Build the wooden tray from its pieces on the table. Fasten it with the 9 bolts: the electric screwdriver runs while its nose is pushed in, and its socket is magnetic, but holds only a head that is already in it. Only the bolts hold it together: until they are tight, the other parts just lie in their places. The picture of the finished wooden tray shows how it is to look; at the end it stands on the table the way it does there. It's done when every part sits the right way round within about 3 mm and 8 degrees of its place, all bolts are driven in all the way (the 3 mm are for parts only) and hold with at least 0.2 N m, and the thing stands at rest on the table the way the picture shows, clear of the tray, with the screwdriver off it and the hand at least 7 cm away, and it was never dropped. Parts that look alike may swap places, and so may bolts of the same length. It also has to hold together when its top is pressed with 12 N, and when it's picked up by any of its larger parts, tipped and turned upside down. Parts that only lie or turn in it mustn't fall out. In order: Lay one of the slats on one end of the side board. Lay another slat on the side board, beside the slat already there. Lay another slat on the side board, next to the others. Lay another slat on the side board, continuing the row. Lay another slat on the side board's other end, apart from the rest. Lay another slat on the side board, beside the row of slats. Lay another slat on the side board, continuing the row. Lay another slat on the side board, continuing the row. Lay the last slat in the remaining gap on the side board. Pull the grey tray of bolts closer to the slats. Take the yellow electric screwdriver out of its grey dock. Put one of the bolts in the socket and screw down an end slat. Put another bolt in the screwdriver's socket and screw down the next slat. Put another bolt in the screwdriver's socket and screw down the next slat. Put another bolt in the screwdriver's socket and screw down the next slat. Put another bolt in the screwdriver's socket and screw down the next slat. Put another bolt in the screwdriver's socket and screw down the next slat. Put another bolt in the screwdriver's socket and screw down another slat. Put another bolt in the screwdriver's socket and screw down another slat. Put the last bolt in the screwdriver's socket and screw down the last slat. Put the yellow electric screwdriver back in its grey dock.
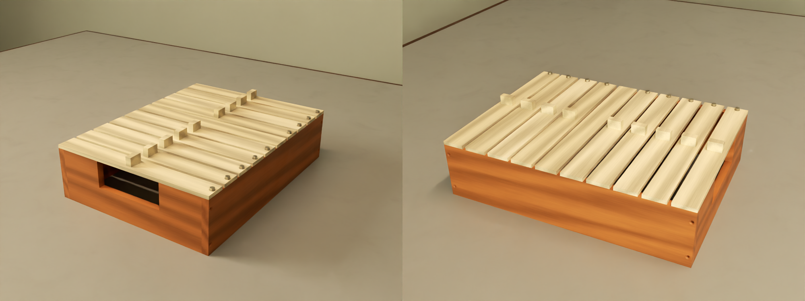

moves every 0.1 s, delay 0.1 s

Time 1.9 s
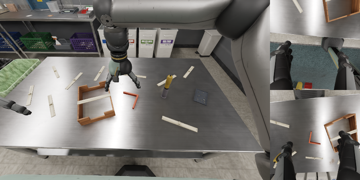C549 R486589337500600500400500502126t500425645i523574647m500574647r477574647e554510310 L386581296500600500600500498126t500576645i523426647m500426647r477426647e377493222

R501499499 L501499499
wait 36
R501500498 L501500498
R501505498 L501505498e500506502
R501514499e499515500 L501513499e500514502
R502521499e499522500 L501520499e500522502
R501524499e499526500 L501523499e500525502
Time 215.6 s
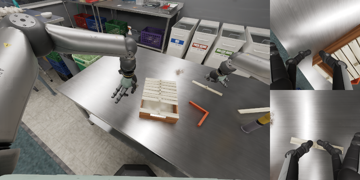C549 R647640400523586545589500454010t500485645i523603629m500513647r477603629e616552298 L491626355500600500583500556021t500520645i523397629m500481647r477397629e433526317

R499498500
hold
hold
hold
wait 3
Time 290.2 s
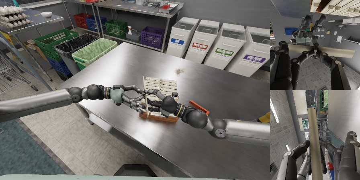C549 R514600330415500553500600500025t500477645i523592638m500520647r477582643e638567265 L508599331600504497503498600002t500512644i523416643m500492646r477419644e375574286

Rt500499500m500501500 Lr500504501
Rt500497500m500502500
Rt500495500i500503498m500506500r500505497 Lr500501501
Ri500506495r500512493
Rt500498500i500505496r500515490
Rt500501500i500504497m500501500r500514490
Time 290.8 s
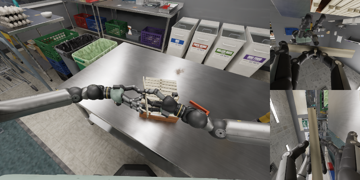C549 R514600330415500553500600500035t500472645i523594637m500525647r477589639e639567265 L508599331600504497503498600002t500512644i523416643m500492646r477422645e375574286

Rt500498500i500504497m500503500r500510493
Rt500497500i500504497
Ri500504496r500503498
Ri500504496r500501499
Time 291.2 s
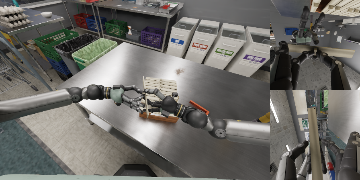C549 R514600330415500553500600500039t500471645i523597634m500528647r477602630e638567265 L508599331600504497503498600002t500512644i523416643m500492646r477422645e375574286

hold
R501499498i500506495
R505499496i500506495m500501500r500503497
R510500493
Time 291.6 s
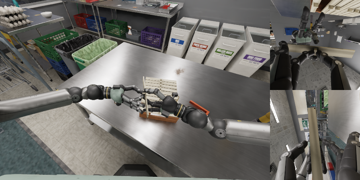C549 R515600330415500553500600500041t500470645i523599633m500528647r477600632e639567264 L508599331600504497503498600002t500512644i523416643m500492646r477422645e375574286

R519499487t500499500m500502500
R527498483m500500499
R525498484t500498500m500501500
R517499488m500501500r500503497
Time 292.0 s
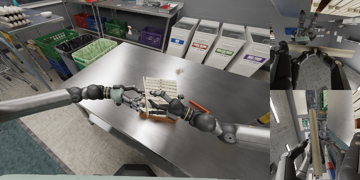C549 R524600325415501553500600500042t500469645i523603629m500529647r477601631e643562252 L508599331600504497503498600002t500512644i523416643m500492646r477422645e375574286

R509500493t500499500
hold
hold
hold
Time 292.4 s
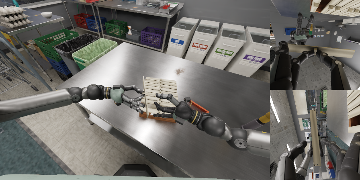C549 R527600323415500553500600500044t500468645i523603629m500530647r477601631e644561248 L508599331600504497503498600002t500512644i523416643m500492646r477422645e375574286

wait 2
B500499499
B497494490
B493484473
L503499498 B488472455
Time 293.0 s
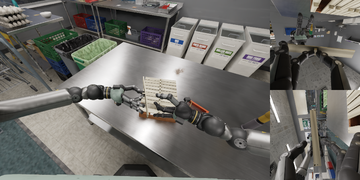C549 R528600322415501553501600500044t500468645i523603629m500530647r477601631e647561245 L508599331600503497503498600002t500512644i523416643m500492646r477422645e379574287

B484464444
B482462439
L501499498 B484464442
B487471451
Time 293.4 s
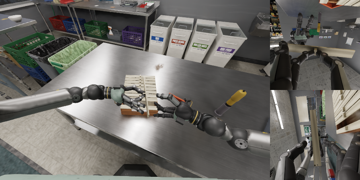C549 R527600322415500553500600500044t500468645i523603629m500530647r477601631e645561245 L507599331600504497503498600002t500512644i523416643m500492646r477422645e377574288

B491480466
B496491484
B499492487
B498483474
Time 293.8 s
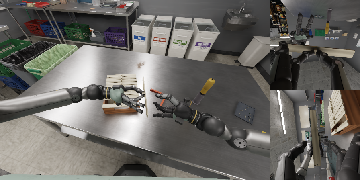C548 R527600323415500553500600500044t500468645i523603629m500530647r477601631e644561249 L507599332600504497503498600002t500512644i523416643m500492646r477422645e375574288

B496471457
B493462445
B492458440
B493460443
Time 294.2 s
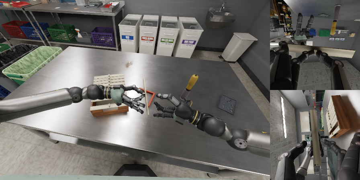C549 R528600322415500553500600500044t500468645i523603629m500530647r477601631e648561244 L508599331600504497503498600002t500512644i523416643m500492646r477422645e380574289

B495469454
B497480468
B499492486
hold
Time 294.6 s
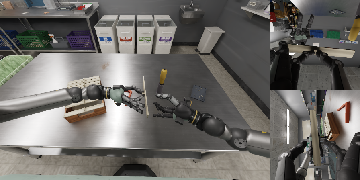C548 R526600323415500553500600500044t500468645i523603629m500530647r477601631e643561249 L507599331600504497503498600002t500512644i523416643m500492646r477422645e374574287

hold
hold
hold
hold
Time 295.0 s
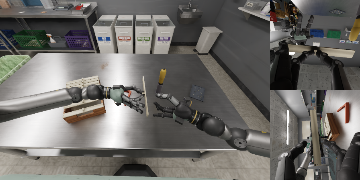C549 R527600323415500553500600500044t500468645i523603629m500530647r477601631e645561248 L508599331600503497503498600002t500512644i523416643m500492646r477422645e376574286

hold
hold
hold
hold
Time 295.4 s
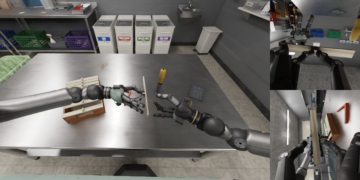C549 R527600323415500553500600500044t500468645i523603629m500530647r477601631e644561249 L508599331600504497503498600002t500512644i523416643m500492646r477422645e375574287

hold
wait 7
L497500499501500501500
L493501500503500503500
L485503501506501507500
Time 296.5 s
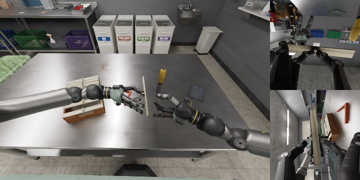C549 R527600323415500553500600500044t500468645i523603629m500530647r477601631e644561248 L506600331600506497503496600002t500512644i523416643m500492646r477422645e375573286

L477504502509501511500
L469506502512502515500
L465507501514503517500
L463508502514505518500
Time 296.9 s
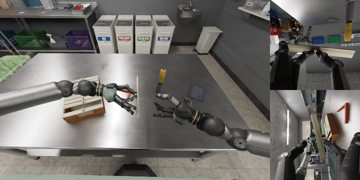C549 R527600323415500553500600500044t500468645i523603629m500530647r477601631e644561249 L494603332596526497508481598002t500512644i523416643m500492646r477422645e369564281

L463509503514506519500
L463508504514506519500
L463508504513507519500
L463508503513508519500
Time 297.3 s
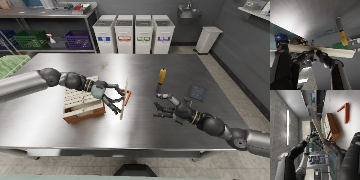C549 R527600323415500553500600500044t500468645i523603629m500530647r477601631e644561249 L478608334585552497524466591002t500512644i523416643m500492646r477422645e366555278

L463508503513509519500e500479501
Re500500501 L463509503512510519500
L463510503511511520500e503483505
L464512502510511520500
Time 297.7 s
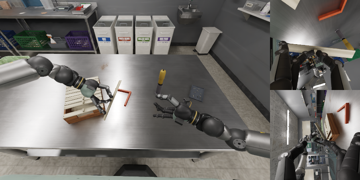C549 R527600323415501553500600500044t500468645i523603629m500530647r477601631e644561249 L461613335567574498547460579002t500511644i523416643m500492646r477422645e366547278

L464508503510512520500
L464510502509513520500
L464510503508513520500
L465511503506513519500
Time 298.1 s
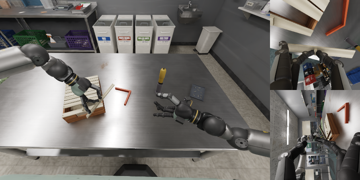C549 R527599323415500553500600500044t500468645i523603629m500530647r477601631e645561248 L445617337543590499570467563002t500511644i523416643m500492646r477422645e368541280

L465511503505513519500
L465511504505514519500e510486513
L466510504504514519500e512480513
L470509503503513518500e513479512
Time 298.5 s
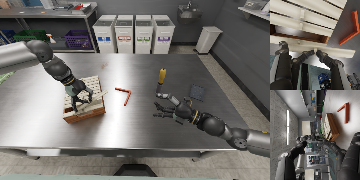C549 R527600323415500553500600500044t500468645i523603629m500530647r477601631e644561249 L429623339517598499588485545002t500511644i523416643m500492646r477422645e371537284

L474508502502511515500e512483510
L482504501502508511500
L489503500501504506500
L494502499500502503500
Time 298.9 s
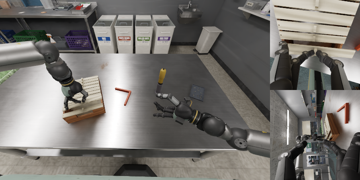C549 R527600323415500553500600500044t500468645i523603629m500530647r477601631e644561248 L420625340501600500594499534002t500511644i523416643m500492646r477422645e374532286

hold
hold
hold
hold
hold
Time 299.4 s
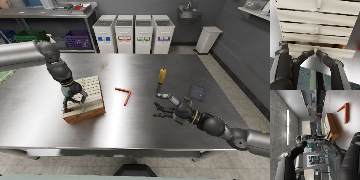C549 R527600323415500553500600500044t500468645i523603629m500530647r477601631e644561248 L419625340500600500594500533002t500511644i523416643m500492646r477422645e374532287

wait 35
L500501498
L501507498500500502500
L501513497499500504500
L501516497498500505500
